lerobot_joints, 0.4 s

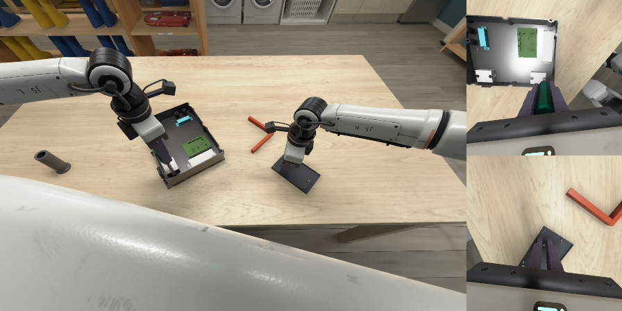R joints 82 20 -109 83 -95 68 -19, 476 -85 17, 0 0 -100, 100 -9 0, 11. L joints 82 69 -90 125 -96 85 23, 359 285 133, 0 -1 -100, -54 -84 1, 29. Torso joints 372. Base. Camera 137 17 568, 53 13 -84, 24 -97 0
{"right_j1.pos": 82.0, "right_j2.pos": 19.9, "right_j3.pos": -108.5, "right_j4.pos": 83.2, "right_j5.pos": -95.2, "right_j6.pos": 68.0, "right_j7.pos": -19.4, "right_grip.pos": 9, "left_j1.pos": 81.8, "left_j2.pos": 69.5, "left_j3.pos": -90.0, "left_j4.pos": 125.2, "left_j5.pos": -96.4, "left_j6.pos": 85.0, "left_j7.pos": 23.0, "left_grip.pos": 23, "t1.pos": 372.2, "forward.pos": 0.0, "left.pos": 0.0, "turn_left.pos": 0.0}

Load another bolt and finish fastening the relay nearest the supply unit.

{"right_j1.pos": 82.3, "right_j2.pos": 22.2, "right_j3.pos": -108.7, "right_j4.pos": 84.8, "right_j5.pos": -95.4, "right_j6.pos": 67.8, "right_j7.pos": -20.1, "right_grip.pos": 9, "left_j1.pos": 81.3, "left_j2.pos": 69.5, "left_j3.pos": -90.4, "left_j4.pos": 125.3, "left_j5.pos": -97.1, "left_j6.pos": 84.7, "left_j7.pos": 23.1, "left_grip.pos": 0, "t1.pos": 372.3, "forward.pos": 0.0, "left.pos": 0.0, "turn_left.pos": 0.0}
